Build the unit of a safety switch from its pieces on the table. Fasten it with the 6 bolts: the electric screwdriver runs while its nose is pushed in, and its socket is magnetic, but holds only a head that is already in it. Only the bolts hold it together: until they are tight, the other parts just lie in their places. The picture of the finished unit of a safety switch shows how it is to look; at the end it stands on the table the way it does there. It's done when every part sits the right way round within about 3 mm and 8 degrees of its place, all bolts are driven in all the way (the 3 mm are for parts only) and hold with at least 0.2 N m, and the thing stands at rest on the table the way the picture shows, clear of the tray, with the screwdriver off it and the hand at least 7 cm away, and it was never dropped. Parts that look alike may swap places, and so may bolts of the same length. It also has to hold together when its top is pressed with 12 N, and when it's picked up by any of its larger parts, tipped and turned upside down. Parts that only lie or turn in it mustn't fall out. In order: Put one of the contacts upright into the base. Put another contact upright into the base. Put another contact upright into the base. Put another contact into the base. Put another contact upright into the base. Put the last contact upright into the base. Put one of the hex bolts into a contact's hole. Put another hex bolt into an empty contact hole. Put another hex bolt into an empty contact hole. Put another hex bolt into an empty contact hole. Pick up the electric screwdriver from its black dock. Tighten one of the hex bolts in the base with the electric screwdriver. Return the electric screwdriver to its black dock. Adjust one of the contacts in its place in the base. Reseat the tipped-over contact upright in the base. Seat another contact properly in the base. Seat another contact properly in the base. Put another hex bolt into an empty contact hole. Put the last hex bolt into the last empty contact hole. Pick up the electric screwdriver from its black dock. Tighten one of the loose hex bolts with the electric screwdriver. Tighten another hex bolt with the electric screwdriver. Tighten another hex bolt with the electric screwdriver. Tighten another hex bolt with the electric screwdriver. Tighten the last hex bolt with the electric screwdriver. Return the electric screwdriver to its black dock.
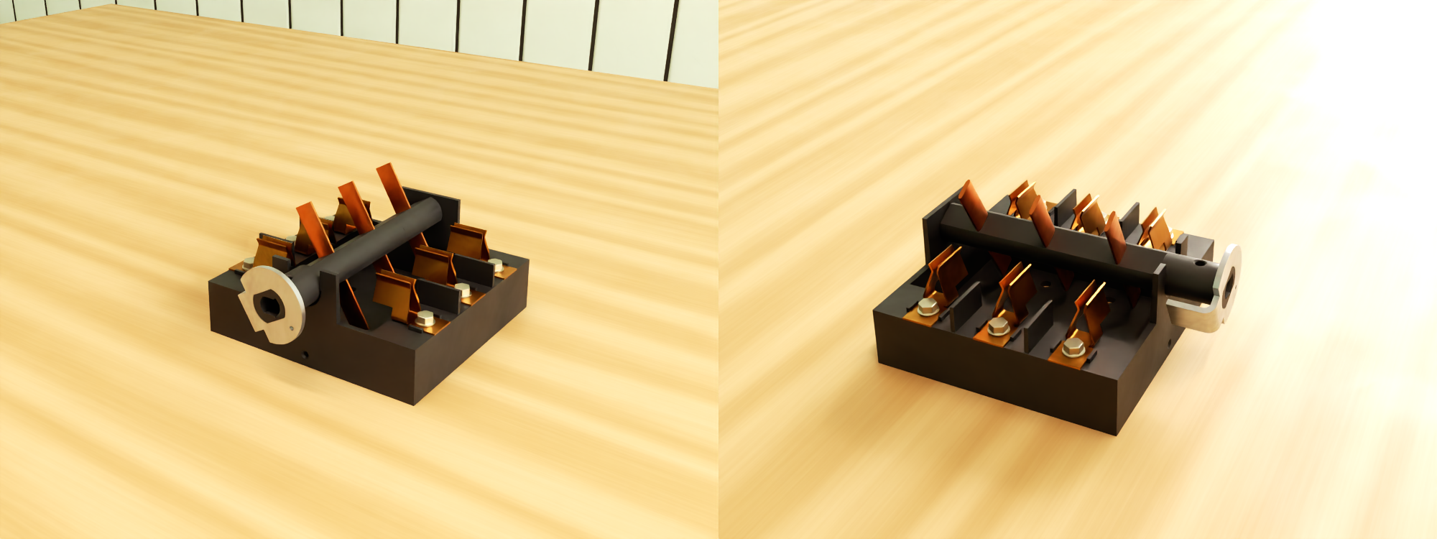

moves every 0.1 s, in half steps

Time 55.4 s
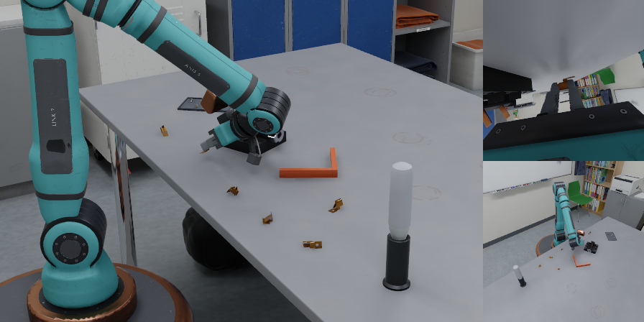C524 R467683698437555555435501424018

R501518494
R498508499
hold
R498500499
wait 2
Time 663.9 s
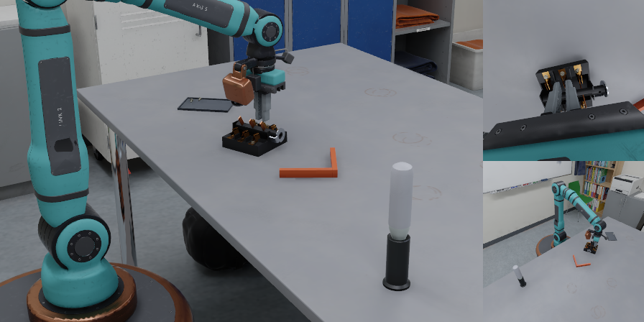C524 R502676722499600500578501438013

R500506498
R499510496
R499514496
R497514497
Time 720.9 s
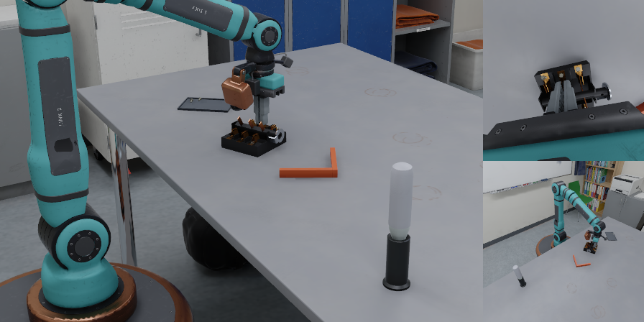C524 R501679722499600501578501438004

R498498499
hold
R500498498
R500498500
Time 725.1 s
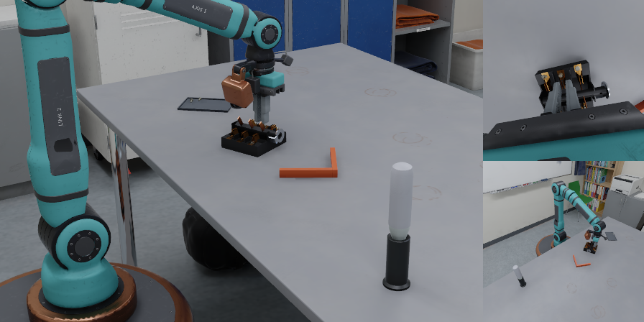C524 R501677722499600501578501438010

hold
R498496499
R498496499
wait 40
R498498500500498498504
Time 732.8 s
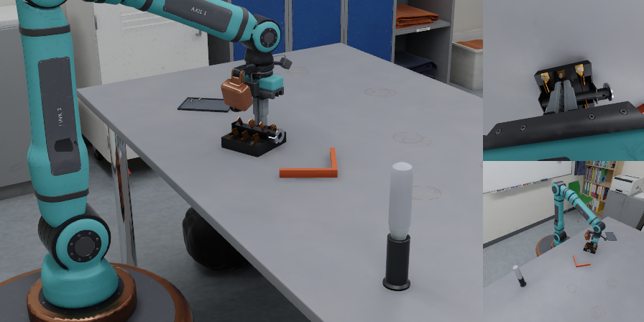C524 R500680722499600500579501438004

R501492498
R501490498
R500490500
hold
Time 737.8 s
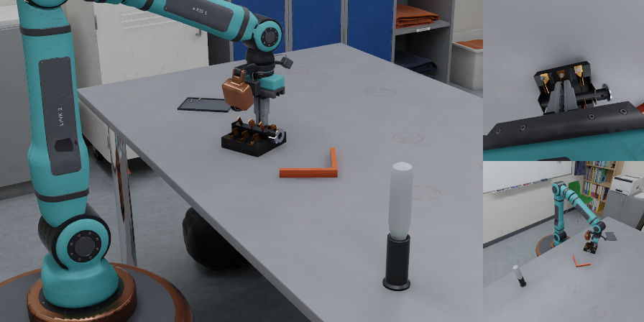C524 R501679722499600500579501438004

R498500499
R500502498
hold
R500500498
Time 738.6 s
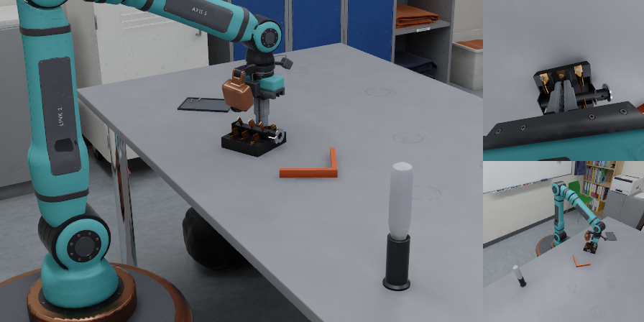C524 R501680721499600500579501438004

hold
hold
hold
hold
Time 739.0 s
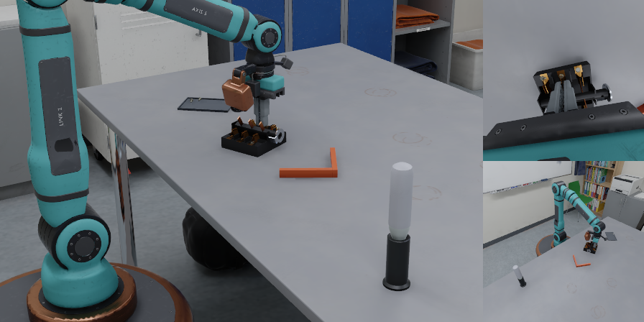C524 R501680721499600500579501438004

hold
hold
hold
hold
R498502499500500500514
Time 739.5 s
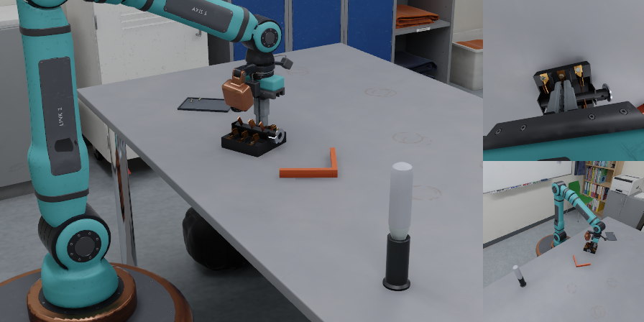C524 R501680721499600500579501438004

R498502499500500500505
hold
hold
hold
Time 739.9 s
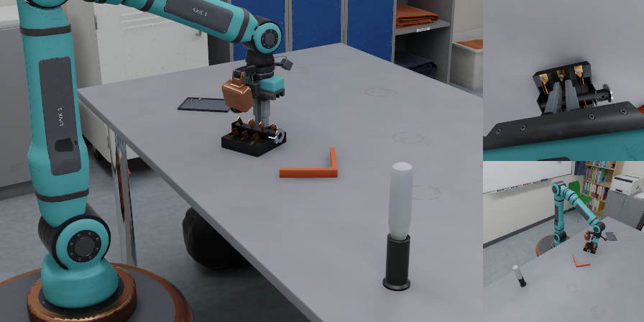C524 R501680721499600500579501438009

hold
hold
hold
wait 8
R498492500
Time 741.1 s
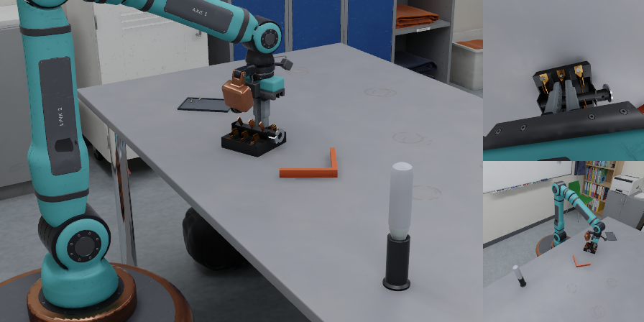C524 R501680721499600500579501438009

R498486500
R498480500
R498478500
R498480500
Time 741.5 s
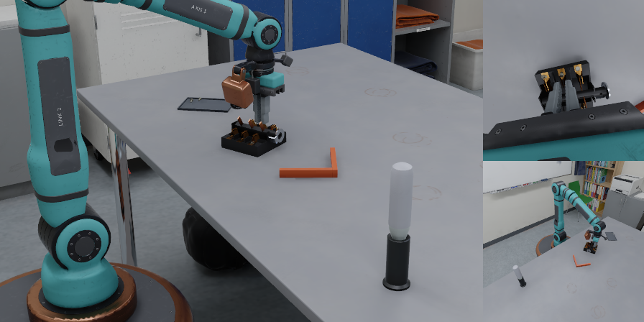C524 R501677722499600500579501438009

hold
hold
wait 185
R498494500500500500505
R498488500
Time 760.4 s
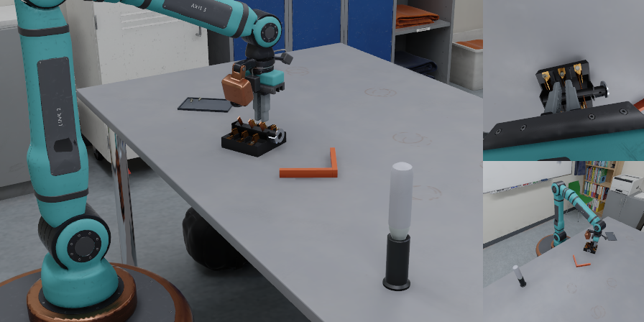C524 R501676722499600500579501438010

R497478503500498500500
R491468513500490500500
R484462527502476500500
R476462545501460498500
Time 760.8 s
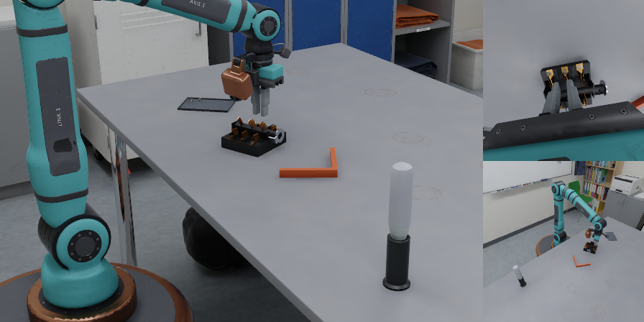C524 R500672724499600500582501443014

R469466559500446498500
R462476573500436500500
R458484580500428500500
R454490583500426500500
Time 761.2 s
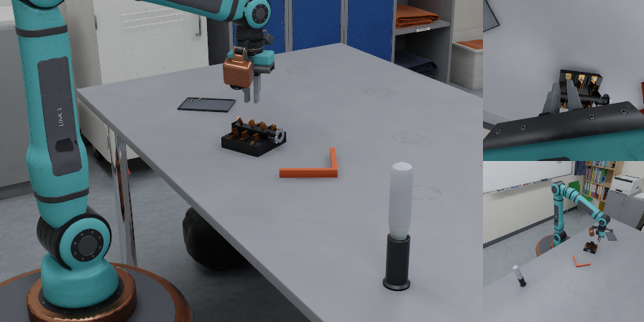C524 R494668735500600500597501475014

R454496581500424500500
R452500582502424501500
R454504583502424501500
R452508584502424501500
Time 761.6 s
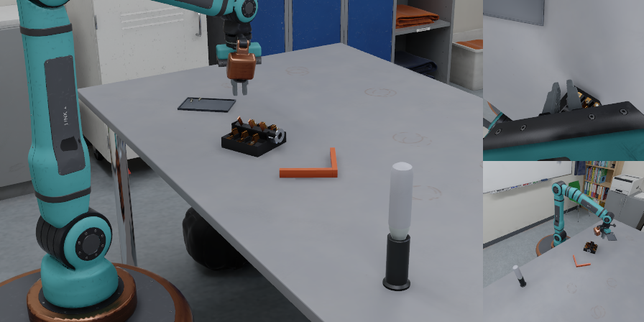C524 R486668750499600500598501520014

R453510586500424500500
R453510586500424500500
R455512587502424500500
R455514585502424501500
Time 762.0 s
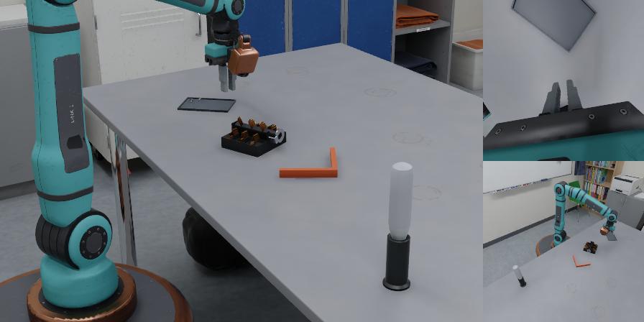C524 R478670765499600500579501561014

R455514585502424501500
R454516583500424502500
R454522583500424500500
R454526583502424500500
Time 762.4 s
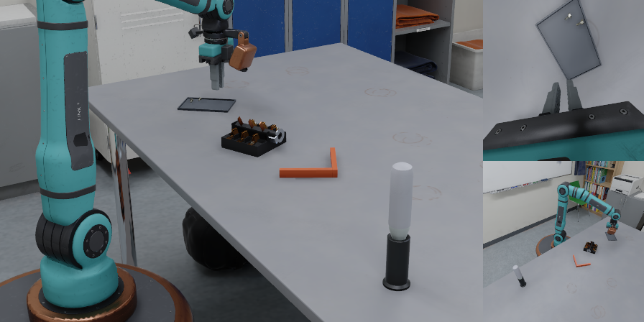C524 R471673779499600499543501590014

R456530583502426500500
R458532580502428501500
R460534572500434502500
R467534559500444502500
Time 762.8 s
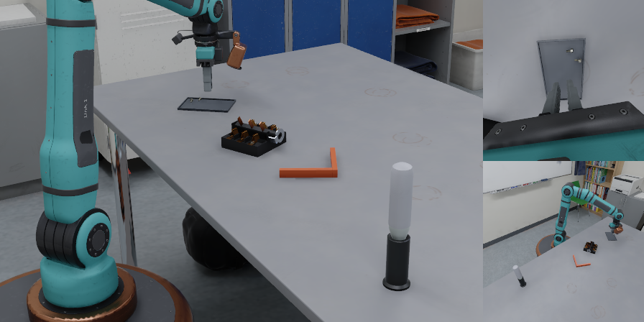C524 R463679793499600499501501600014

R477528543502460500500
R486520526502476500500
R493512514502488500500
hold
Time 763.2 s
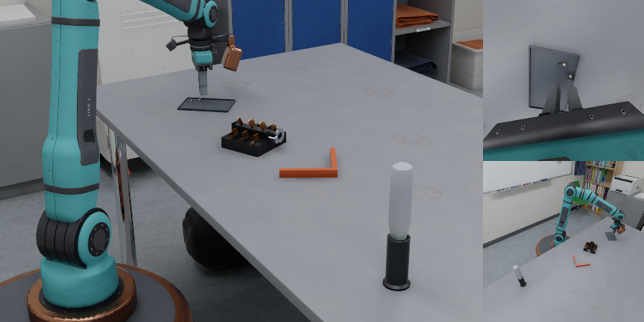C524 R460683799499600499483501598014

hold
hold
hold
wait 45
R500498498500500500504
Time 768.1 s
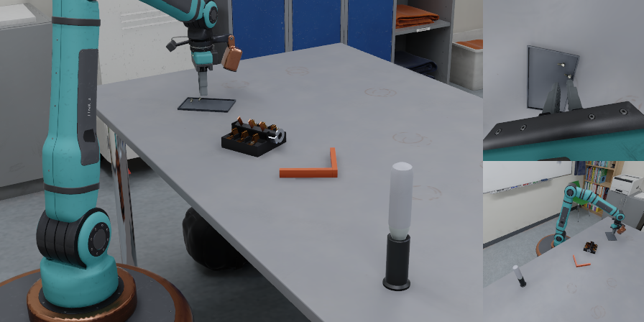C524 R460684799499600500482500598014

R500492498
R500484498500500502506
R501474498499496504500
R502468493498490509518
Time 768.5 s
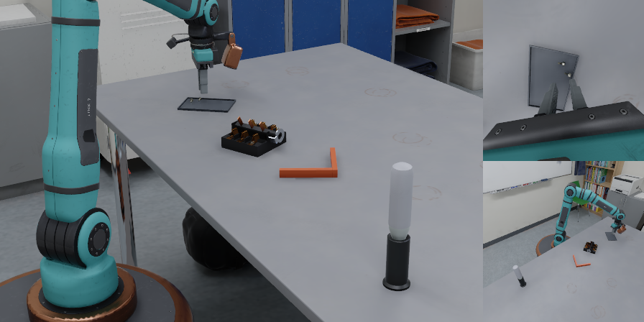C524 R460681799498600499480500598034

R503470489497480513500
R507474486495472520523
R506482484492466525500
R508490482489462530525
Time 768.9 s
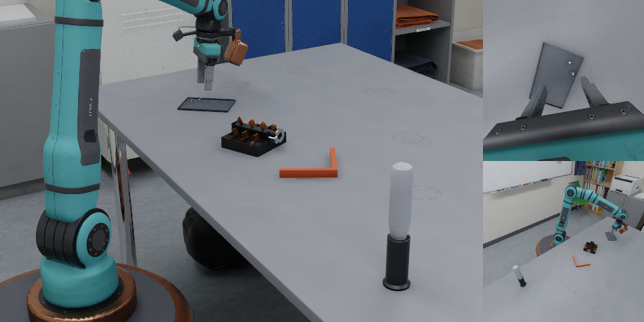C524 R461677797487599495465500593075

R509496479487460530500
R507498480485458530518
R507498480484462529500
R506498482485466524506
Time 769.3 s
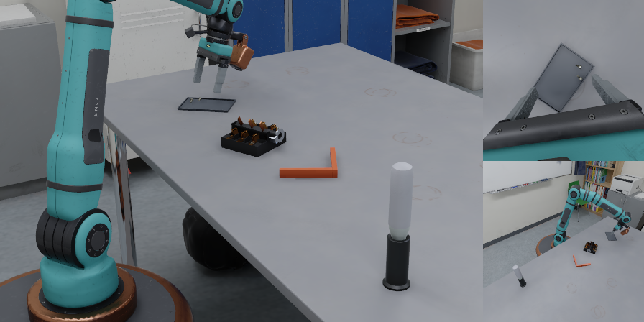C524 R463677794472594481443500582110

R507498486488474517500
R504498491490482511500
R503498495493490506500
hold
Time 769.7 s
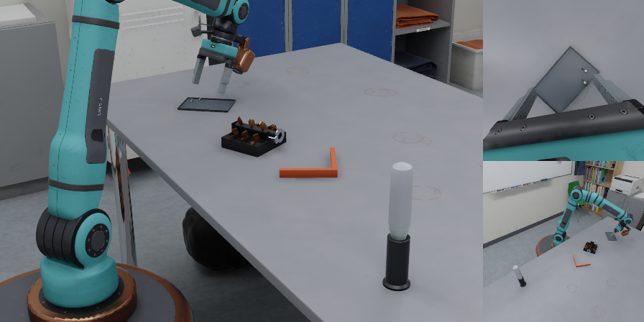C524 R464677792469591474435500576110

R500498498
hold
hold
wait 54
R498498500502498500495
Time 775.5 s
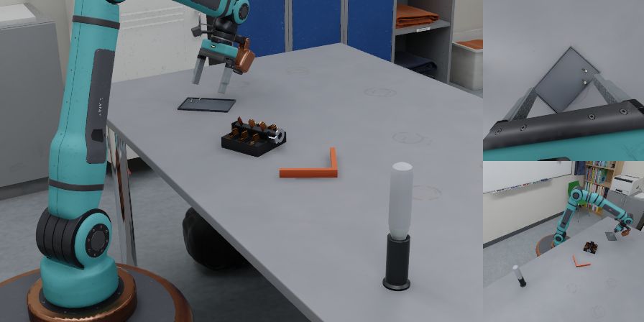C524 R464677792469591473435500576107

R497498503505494495500
R495498505512490489486
R493498512520482479500
R490498517530476470478
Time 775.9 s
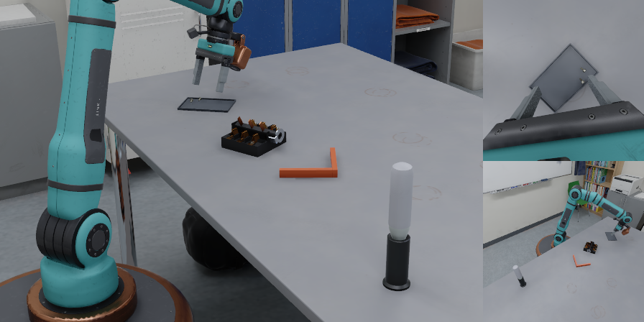C524 R463678793475594477431500572091

R487498524540468463500
R486498526548464461477
R484500529554462460500
R484504529557462463479
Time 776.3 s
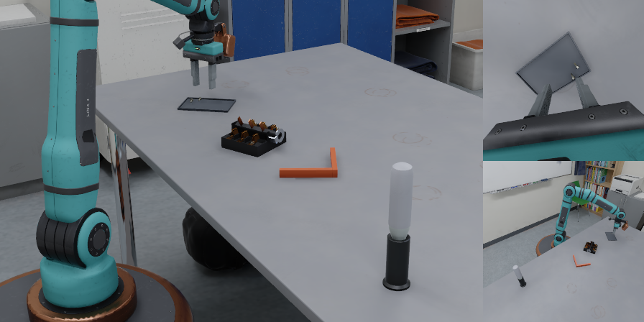C524 R461678799501600503416499555037

R484508529556462468500
R486510526551466473489
R487514522544472479500
R491516515534480486500
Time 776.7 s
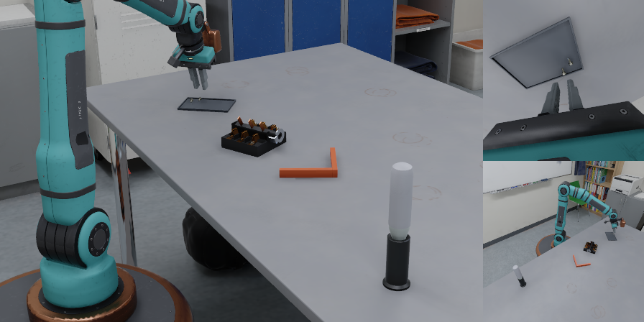C524 R459680803512595530408500539016

R495514505520488491500
R499510502
hold
R498500499502500500503
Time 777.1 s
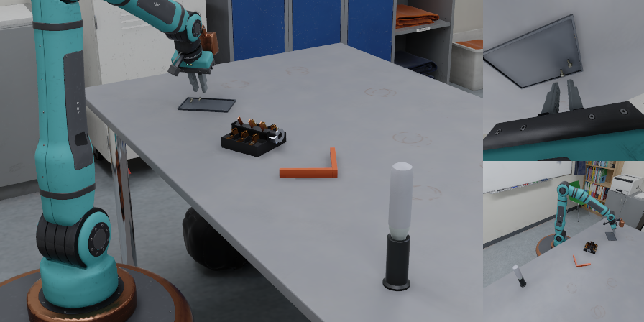C524 R458682804514591539406500534016

hold
R500498498502500500496
hold
hold
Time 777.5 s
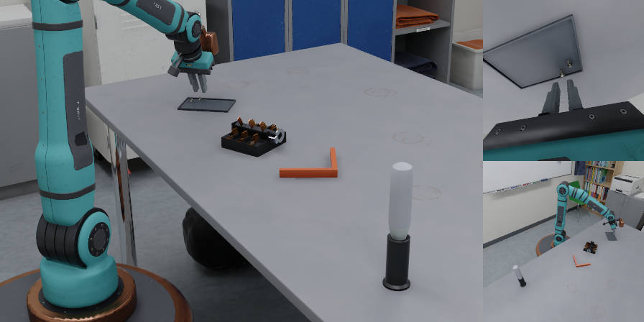C524 R458682804514591540406500534015

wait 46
R498502499
R498508500500498500500
R498518500500496500500
R499524502
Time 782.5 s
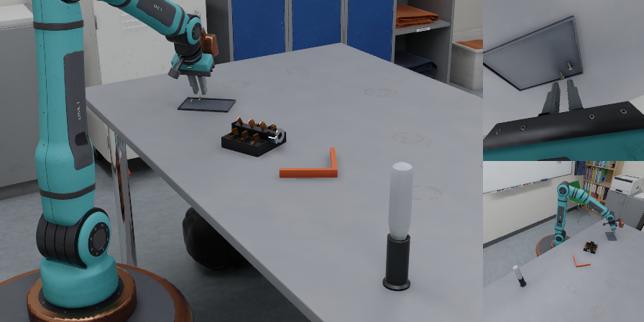C524 R458685804514591540405500532015

R500524500500496500500
R500518500
R500510498
R500504498
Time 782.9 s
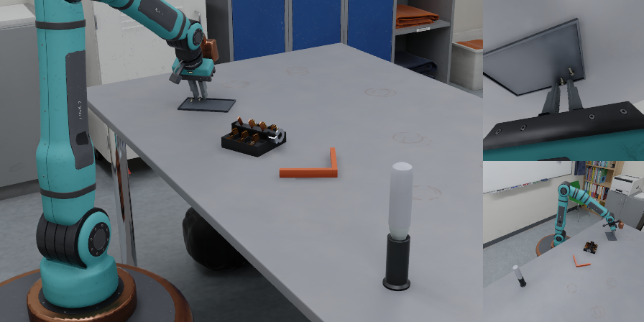C524 R458688804513591540405500531015

hold
R500500498500500500497
hold
R500498500500500500497
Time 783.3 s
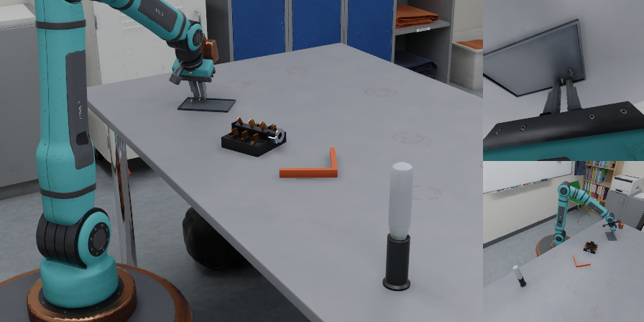C524 R458688804513591540405500531012

hold
R500496500500500500497
hold
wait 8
R499492496
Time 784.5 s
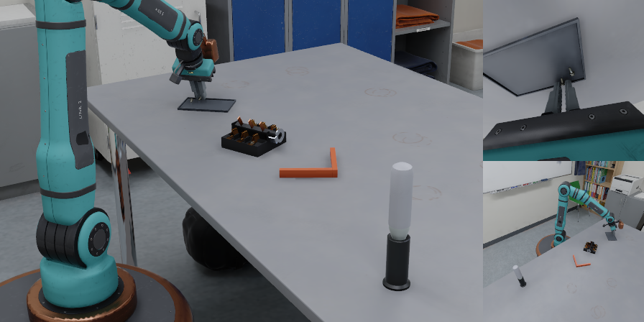C524 R458688804513591540405500531008

R502486493500494500500
R510478489500480500500
R520478483500464500500
R530482478500446502500
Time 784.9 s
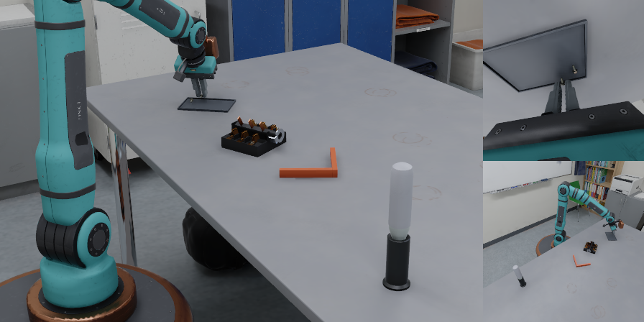C524 R460686803509591541402500522008

R537490473500434502500
R542494469500424502500
R543498467500422500500
R542498469502426500500
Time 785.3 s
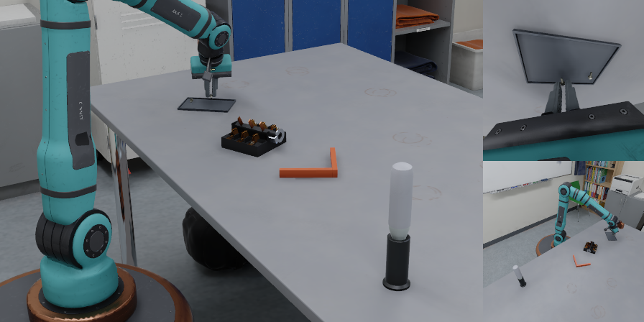C524 R467684798491591541402499480008

R537500473502436500500
R526506481500454500500
R514510490500472500500
R503512497
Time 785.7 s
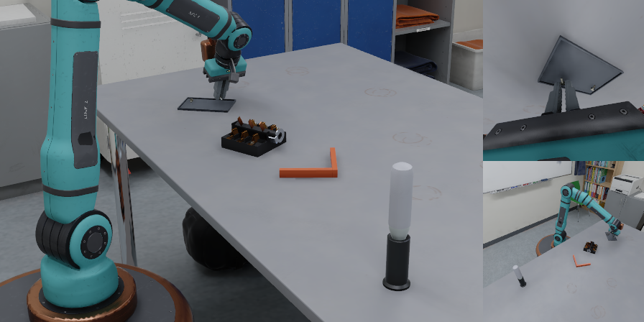C524 R472685795480591537412500453008

R500512498
R500508498
R500506498
hold
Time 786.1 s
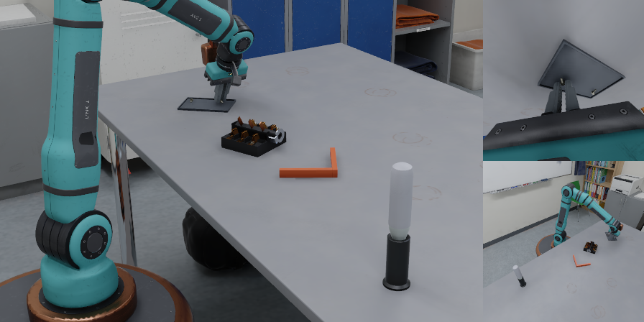C524 R472688794478591537413500450008

hold
hold
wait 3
R498498499500500500507
hold
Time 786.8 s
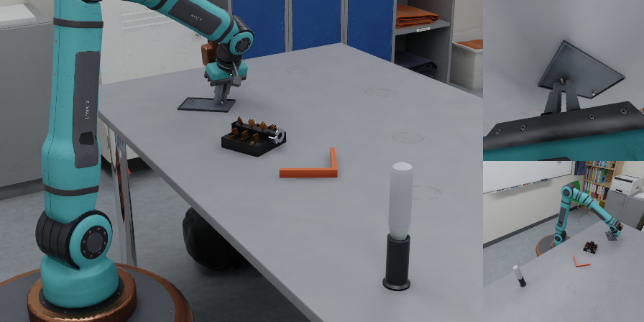C524 R472688794478591537413500450015

hold
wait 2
R500494498
R500488498500500500511
R500478498
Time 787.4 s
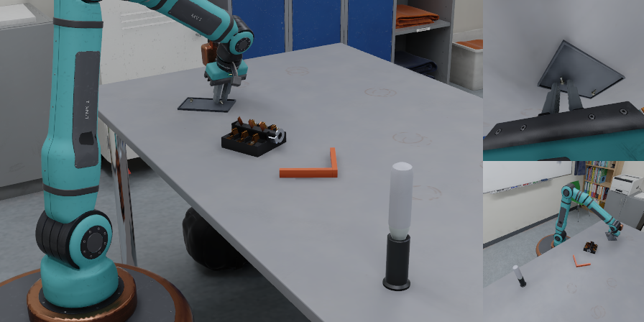C524 R472687794478591536413499450017

R500468498500500500517
R500468498
R500474500
R498484500
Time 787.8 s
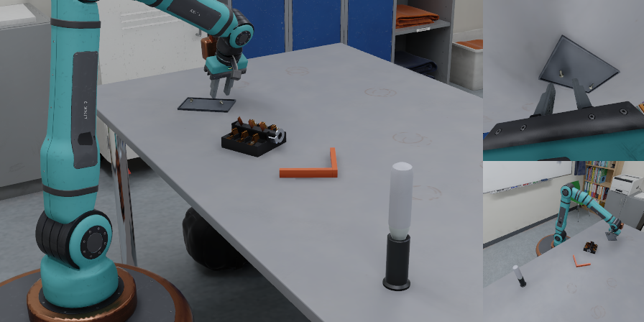C524 R472683794478591536413499450034

hold
hold
hold
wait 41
R500498498500506500500
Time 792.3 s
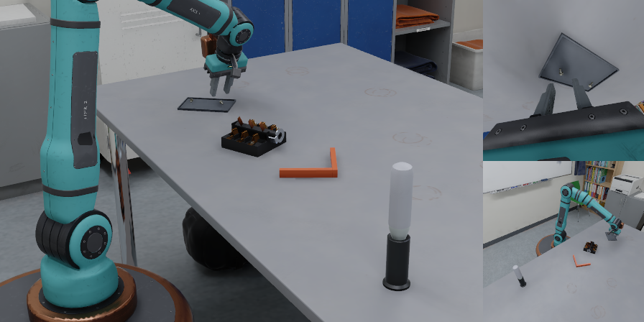C524 R472682794478591536413499450034

R500496498502514500503
R500496498504528501500
R497494497507542502495
R499494496509556502500
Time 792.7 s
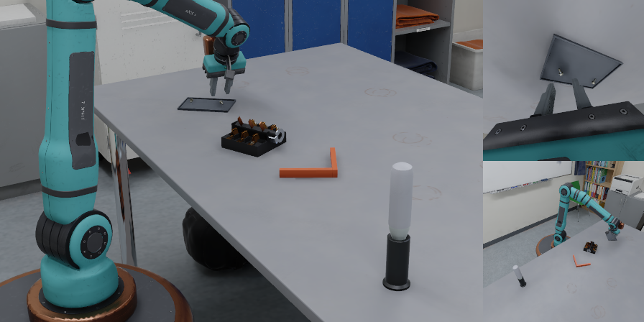C524 R472682794484589542406499466032

R499494496511566502497
R500496498513572501500
R500496498514574499500
R499496496514574499500
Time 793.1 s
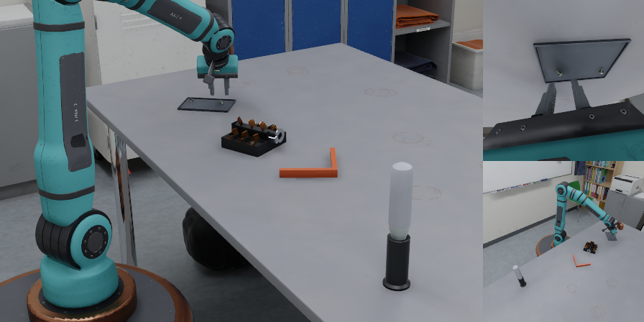C524 R472682794504586550400499508030

R499494496514572497497
R499494496511566495507
R500494498509560494500
R500496498509554494500
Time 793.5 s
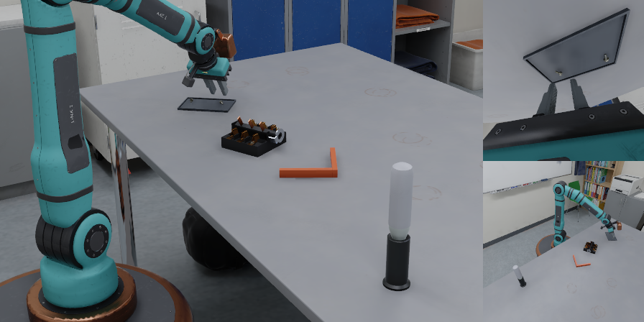C524 R472681793525583550411500545027

R500496498509552496500
R500496498507550496500
R500494498507548494503
R500494498506550492500
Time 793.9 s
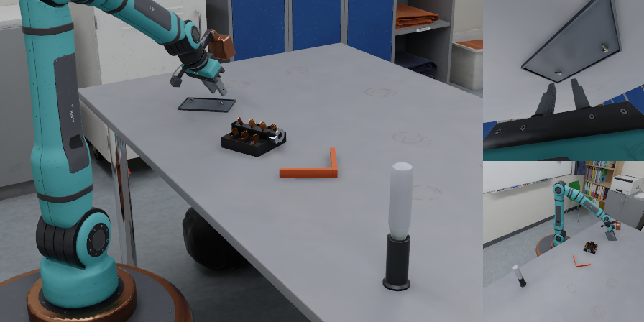C524 R472681793541580543428500569030

R500494498506552492495
R500494500506556492494
R502494500506562490500
R503494497505570488500
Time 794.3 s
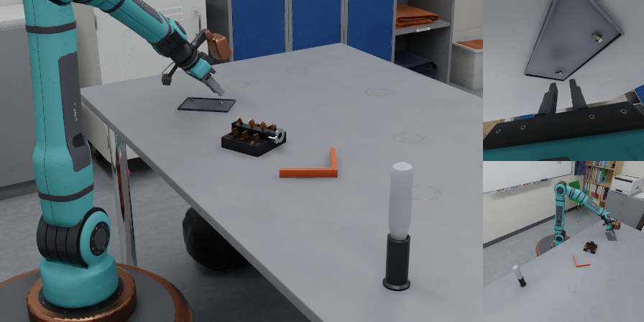C524 R472681793557577529455500589024

R503494497505574486500
R501496498503576487497
R501496498501576487507
R501496496499576488500
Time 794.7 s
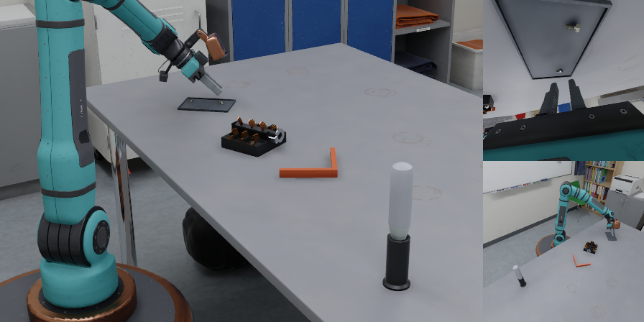C524 R473680793569572506492500600021

R501496496497578486500
R501496496497578486497
R501496496495578489507
R501496494493578489500
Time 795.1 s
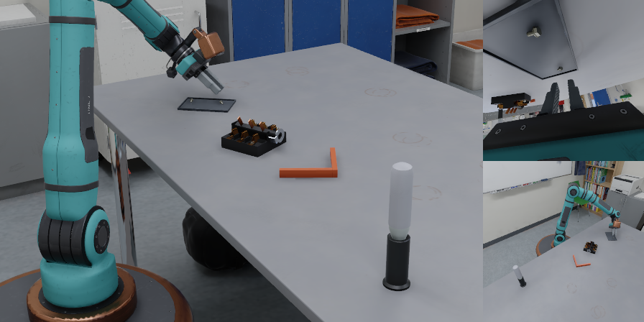C524 R473679793568566469541500591018

R501498494491578490500
R499498496490576492500
R499498496490570494500
R499498496491560496503
